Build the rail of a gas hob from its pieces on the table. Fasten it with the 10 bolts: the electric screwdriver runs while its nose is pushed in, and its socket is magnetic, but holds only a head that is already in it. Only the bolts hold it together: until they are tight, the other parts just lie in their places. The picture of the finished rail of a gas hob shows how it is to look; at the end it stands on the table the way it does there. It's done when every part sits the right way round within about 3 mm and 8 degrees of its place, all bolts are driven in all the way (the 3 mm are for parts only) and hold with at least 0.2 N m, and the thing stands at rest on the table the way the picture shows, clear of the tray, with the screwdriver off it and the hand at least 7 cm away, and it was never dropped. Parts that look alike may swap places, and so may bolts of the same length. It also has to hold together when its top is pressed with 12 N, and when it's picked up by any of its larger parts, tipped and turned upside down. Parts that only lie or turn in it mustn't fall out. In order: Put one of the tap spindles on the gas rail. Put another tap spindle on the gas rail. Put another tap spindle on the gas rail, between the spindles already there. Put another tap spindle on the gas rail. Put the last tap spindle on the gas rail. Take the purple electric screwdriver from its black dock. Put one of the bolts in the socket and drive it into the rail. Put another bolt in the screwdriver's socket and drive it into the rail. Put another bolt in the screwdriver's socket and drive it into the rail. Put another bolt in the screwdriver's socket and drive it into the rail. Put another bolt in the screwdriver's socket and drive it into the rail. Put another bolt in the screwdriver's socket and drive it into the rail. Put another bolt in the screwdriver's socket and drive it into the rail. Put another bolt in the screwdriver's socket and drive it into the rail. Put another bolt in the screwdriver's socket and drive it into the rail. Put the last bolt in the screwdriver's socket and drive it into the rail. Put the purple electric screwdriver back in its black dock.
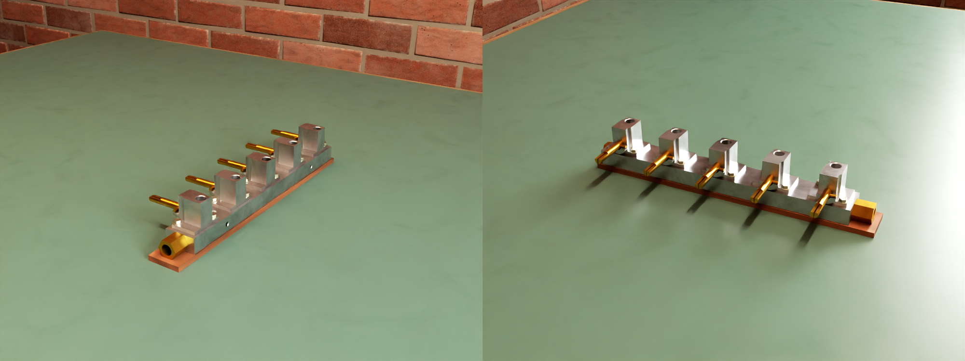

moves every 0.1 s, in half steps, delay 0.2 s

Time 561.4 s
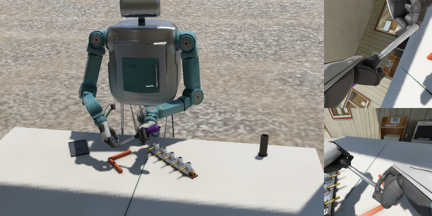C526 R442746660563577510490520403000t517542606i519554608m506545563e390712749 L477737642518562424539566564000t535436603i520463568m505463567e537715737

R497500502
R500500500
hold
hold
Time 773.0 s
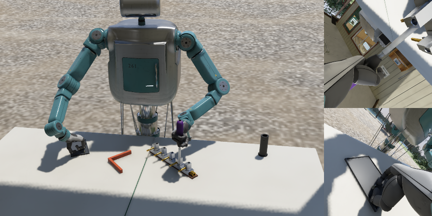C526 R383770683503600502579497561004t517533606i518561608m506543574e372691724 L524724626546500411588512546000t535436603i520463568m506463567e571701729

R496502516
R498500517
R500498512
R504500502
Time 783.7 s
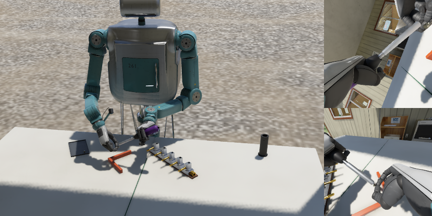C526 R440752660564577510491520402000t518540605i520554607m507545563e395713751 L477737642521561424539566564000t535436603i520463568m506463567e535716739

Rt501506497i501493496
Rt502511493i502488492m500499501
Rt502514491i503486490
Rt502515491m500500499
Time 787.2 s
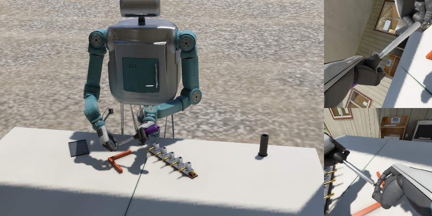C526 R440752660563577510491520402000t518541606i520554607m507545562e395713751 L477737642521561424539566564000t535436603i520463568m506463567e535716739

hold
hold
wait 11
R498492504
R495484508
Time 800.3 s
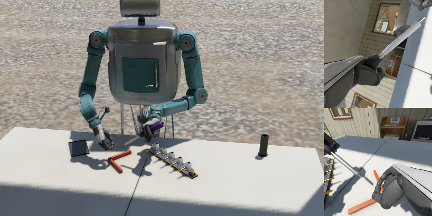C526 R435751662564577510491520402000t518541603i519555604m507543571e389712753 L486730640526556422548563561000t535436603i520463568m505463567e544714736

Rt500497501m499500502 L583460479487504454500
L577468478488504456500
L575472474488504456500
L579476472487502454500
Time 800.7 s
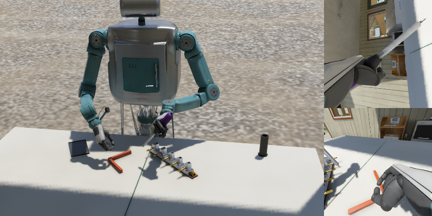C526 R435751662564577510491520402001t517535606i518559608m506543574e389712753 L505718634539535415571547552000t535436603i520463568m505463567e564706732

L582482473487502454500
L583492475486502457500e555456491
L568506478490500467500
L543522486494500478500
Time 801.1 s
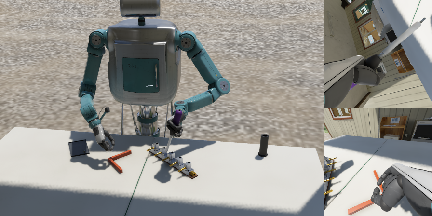C526 R435751662564577510491520402001t517535606i518559608m506543574e389712753 L520713629545514412584528547000t535436603i520463568m505463567e573700730

L522526494497500488500i502492489
L513520499
L509512499501500497500
L507508500
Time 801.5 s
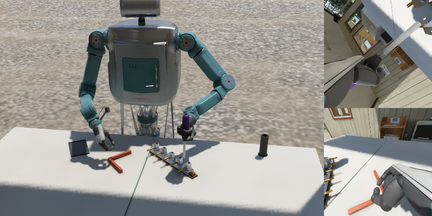C526 R435751662563577510491520402001t517535606i518559608m506543574e389712753 L531716625546500411588514545000t535436603i520463568m505463567e578696729

L504504500
hold
Li501492489
hold
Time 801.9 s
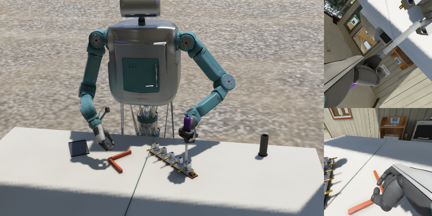C526 R435751662563577510491520402001t517535606i518559608m506543574e389712753 L532718625546499411588513545000t535436603i520463568m505463567e578696730

hold
hold
hold
hold
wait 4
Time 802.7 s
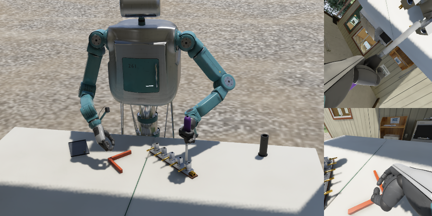C526 R435751662563577510491520402001t517535606i518559608m506543574e389712753 L533718625546499411588513545000t535436603i520463568m505463567e578696730

hold
hold
hold
hold
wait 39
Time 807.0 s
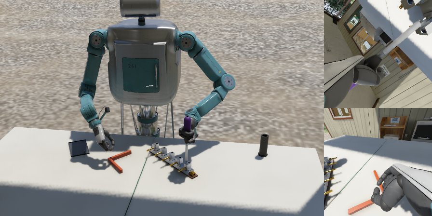C526 R435751662563577510491520402001t517535606i518559608m506543574e389712753 L533718625546499411588513545000t535436603i520463568m505463567e578696730

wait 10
Lm500490489
hold
hold
hold
hold
Lm500490490
hold
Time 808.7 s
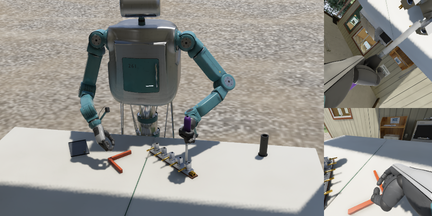C526 R435751662563577510491520402001t517535606i518559608m506543574e389712753 L533718625546499411588513545000t535436603i520463568m505463567e578696730

hold
hold
hold
hold
hold
hold
hold
Lm501490490
hold
hold
hold
hold
hold
Lm500490490
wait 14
Lm500490491
L502500499
L503504498
L505508497
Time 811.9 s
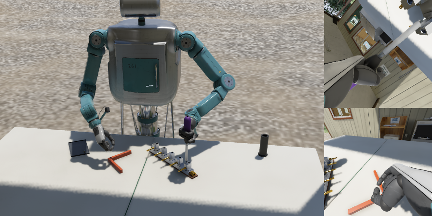C526 R435751662563577510491520402001t517535606i518559608m506543574e389712753 L533718625546499411588513545000t535436603i520463568m505463567e578696730

L502508496
L501508497
L502508499m500490490
L501508502
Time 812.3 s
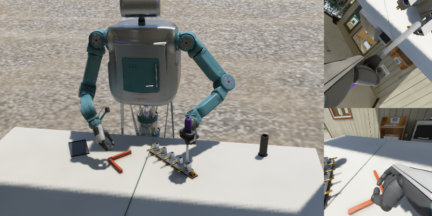C526 R435751662563577510491520402001t517535606i518559608m506543574e389712753 L533720625546499411588513545000t535436603i520463568m505463567e578696729

L501508502
L500508500
L500504500
L500502500
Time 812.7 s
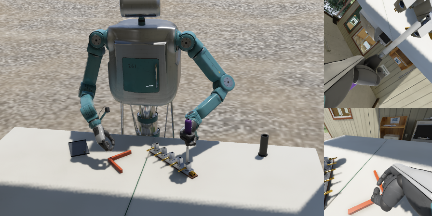C526 R435751662563577510491520402001t517535606i518559608m506543574e389712753 L534722625546499411588513545000t535436603i520463568m505463567e577696729

L501502502
L501502502
L500502500
L502504499
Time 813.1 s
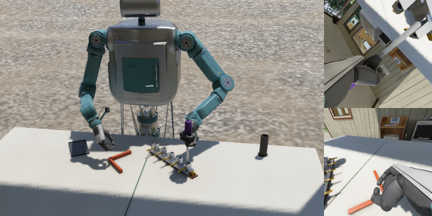C526 R435751662563577510491520402001t517535606i518559608m506543574e389712753 L534723625546499411588513545000t535436603i520463568m505463567e577697729

L500506500
L500498500
hold
Lm501490490
hold
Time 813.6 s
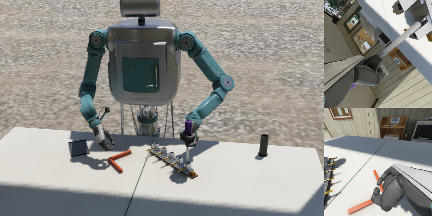C526 R435751662563577510491520402001t517535606i518559608m506543574e389712753 L534723624546500411588513545000t535436603i520463568m505463567e577697729

hold
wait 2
L500500500500500500500
hold
L499502498500500500500
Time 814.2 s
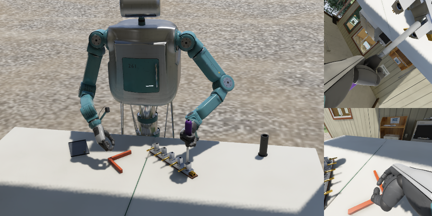C526 R435751662563577510491520402001t517535606i518559608m506543574e389712753 L534723624546499411588513545000t535436603i520463568m506463567e577697729

L501502497
L502502499
L503502501
hold
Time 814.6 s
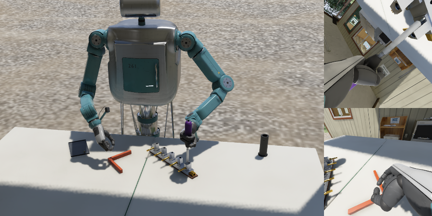C526 R435751662563577510491520402001t517535606i518559608m506543574e389712753 L534723624546498411588513545000t535436603i520463568m506463567e577697729

L504500502
L502500503500500500500m500490489
L499500503
L498502501
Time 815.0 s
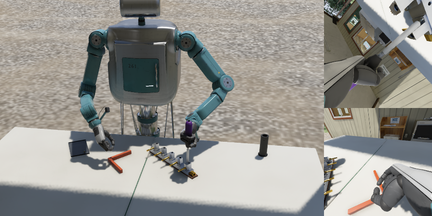C526 R435751662563577510491520402001t517535606i518559608m506543574e389712753 L534724625546498411588513545000t535436603i520463568m506463567e577697729

L498502501
L498500501
L497500502m500490490
L496502500
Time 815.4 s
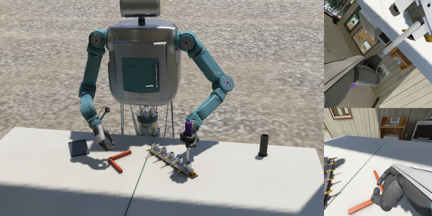C526 R435751662563577510491520402001t517535606i518559608m506543574e389712753 L534724625546498411588513545000t535436603i520463568m506463567e577697730

L496502498
L498502497
L501502497
L501502497
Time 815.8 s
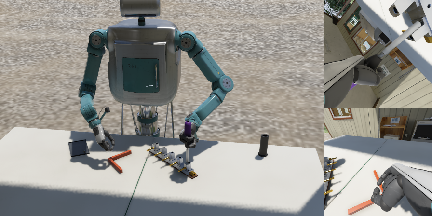C526 R435751662563577510491520402001t517535606i518559608m506543574e389712753 L533724625546498411588513545000t535436603i520463568m505463567e576698729

L501502497
L502502496
L503502498
L504500500i502492489
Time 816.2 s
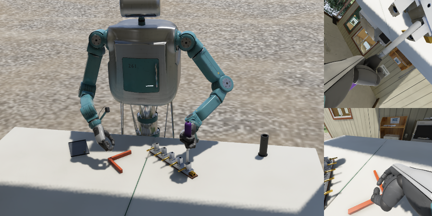C526 R435751662563577510491520402001t517535606i518559608m506543574e389712753 L533725624546499411588513545000t535436603i520463568m505463567e576698729

L504500502
L504498502
L502498503
L502498503
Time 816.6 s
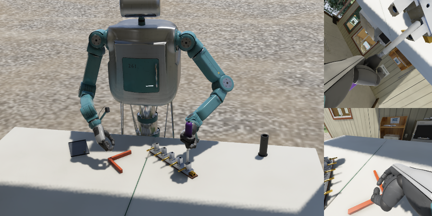C526 R435751662563577510491520402001t517535606i518559608m506543574e389712753 L534725624546499411588513545000t535436603i520463568m505463567e576697729

L499500503
L499500503
L497500502
Li501492489
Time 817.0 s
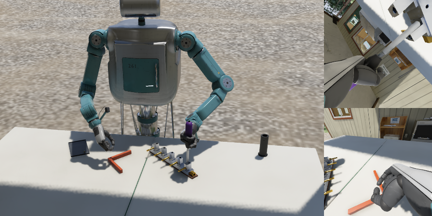C526 R435751662563577510491520402001t517535606i518559608m506543574e389712753 L534725625546498411588513546000t535436603i520463568m505463567e577697730

L496500500
hold
L499500498
L502502496
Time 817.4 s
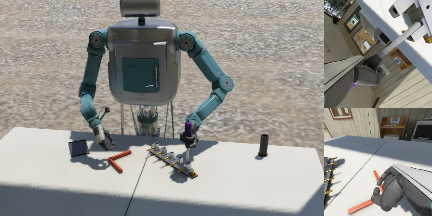C526 R435751662563577510491520402001t517535606i518559608m506543574e389712753 L533725625546498411588513545000t535436603i520463568m505463567e576698730

hold
hold
L500500500
hold
Le466536541
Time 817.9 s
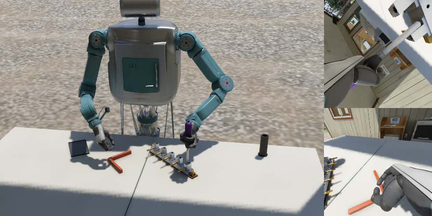C526 R435751662563577510491520402001t517535606i518559608m506543574e389712753 L534725625546499411588513545000t535436603i520463568m505463567e576697729

hold
hold
hold
R497500499499498503500
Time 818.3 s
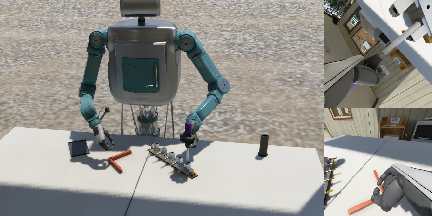C526 R435751663564577510491520402001t517535606i518559608m506543574e389712753 L534725625546499411588513545000t535436603i520463568m505463567e572702735

R493500500498492504500
R485502502497480506500 L500502500
R475506505494464513500 L499506498497500499500
R467506510490454518500 L497508499
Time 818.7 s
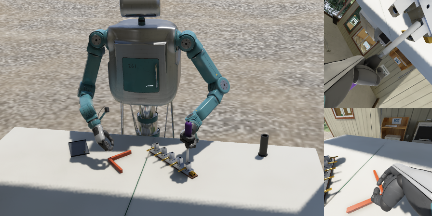C526 R434751663561578512495518402001t517535606i518559608m506543574e388712752 L534725625546498411588513545000t535436603i520463568m505463567e572702735

R465506511488450519500 L498510501499500498500
R463506512487448517500 L501510502
R463506512488448514500 L500510500
R461506513488446514500 L500510500
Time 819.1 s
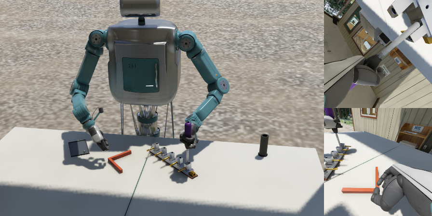C526 R425753666542587524531511406001t517535606i518559608m506543574e377706746 L533725624546498411588513545000t535436603i520463568m505463567e572702734

R460506512485444514500
R459506513483442510500
R460504514483444507500 L500508500
R461504516482446506500 L500510500
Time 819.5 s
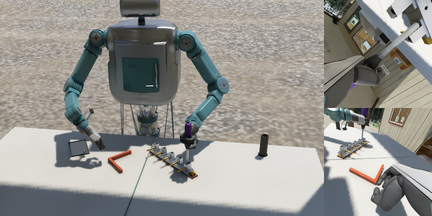C526 R417754669525593527562507422001t517535606i518559608m506543574e373702742 L534726624546498411588513545000t535436603i520463568m505463567e572702734

R461508516482444506500
R461510516481442504500
R462508515481444499500 Lm501490491
R462506515482446497500
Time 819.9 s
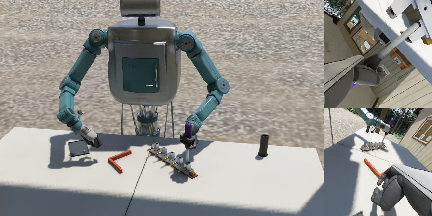C526 R408756672510597522588502453001t517535606i518559608m506543574e369698739 L534726624546498411588513545000t535436603i520463568m505463567e571702734

R461506516482448497500 L499510503
R459506517481448495500
R460508519481448495500 Lm500490490
R465506516483456494500
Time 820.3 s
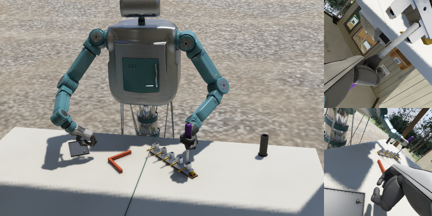C526 R399757676506599510599495491001t517535606i518559608m506543574e367696737 L534726624546498411588513545000t535436603i520463568m506463567e571702734

R476504510488470495500
R486504504494482497500
hold
hold
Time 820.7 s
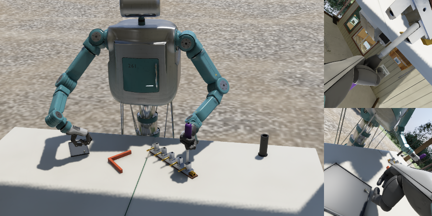C526 R393759678508600501598492520001t517535606i518559608m506543574e365694736 L534726624546498411588513545000t535436603i520463568m505463567e571702734

hold
hold
L500510500
R500500500 Li502492490
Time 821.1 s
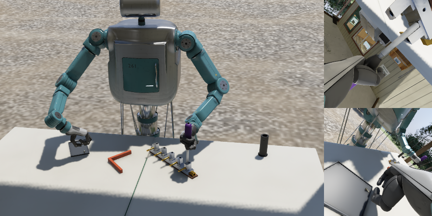C526 R392759678509600501597492522001t517535606i518559608m506543574e365694735 L534727624546498411588513545000t535436603i520463568m505463567e571702734

hold
L499508503
hold
hold
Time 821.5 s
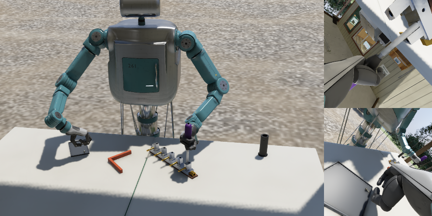C526 R392759678508600501597492522001t517535606i518559608m506543574e365694735 L534727624546498411588513546000t535436603i520463568m505463567e571702734

hold
hold
hold
hold
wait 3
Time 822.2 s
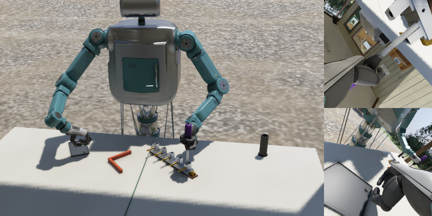C526 R392759679508600501597492522001t517535606i518559608m506543574e365694735 L534727624546498411588513545000t535436603i520463568m506463567e571702734

Li501492489
hold
hold
hold
hold
hold
hold
hold
hold
Lm501490489
hold
hold
hold
hold
hold
hold
hold
hold
hold
hold
hold
hold
hold
Lm500490490
hold
hold
hold
hold
hold
hold
hold
Li502492489
hold
hold
hold
hold
hold
hold
hold
hold
hold
hold
hold
hold
Lm501490490
hold
hold
hold
hold
hold
hold
hold
hold
hold
Lm500490490
hold
hold
hold
hold
Li501492490
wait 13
Ri500501500
R499508503t500499500 L500506500
R498522508501498502500 L500502500499500498500
R499536510t500498500i500501500 L501496502500500500500
R501544509 L501492502i502492489
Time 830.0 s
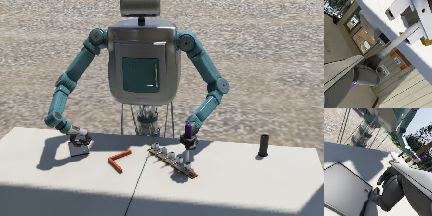C526 R392759679508600501597492522002t517534606i518560608m506543574e365694735 L534727624546498411588513545000t535436603i520463568m505463567e571702734

R501538506 L500490500
R502524503 L500486500500500500500
R502512503 L500486500500500500500
R502508503
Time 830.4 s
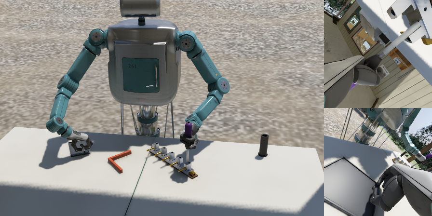C526 R392768681508600501597492523004t517533606i518561608m506543574e369696734 L534725624546499411588513545000t535436603i520463568m506463567e572702735

R498506501
R494502501
R489500502 Li501492489
R487502501
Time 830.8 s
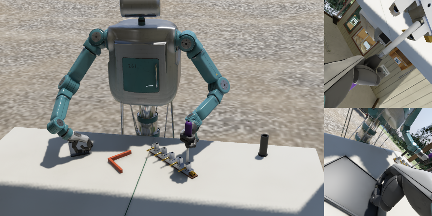C526 R392770681508600501597492523004t517533606i518561608m506543574e369696734 L534724625546498411588513545000t535436603i520463568m506463567e572702735

R494502497
R502500492500498500500
R506498490
R508498490
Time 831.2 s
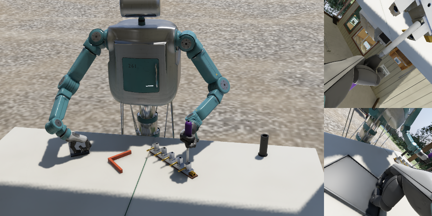C526 R390770681508600501597492523004t517533606i518561608m506543574e369696734 L534724624546498411588513545000t535436603i520463568m505463567e572702735

R506500494
hold
hold
hold
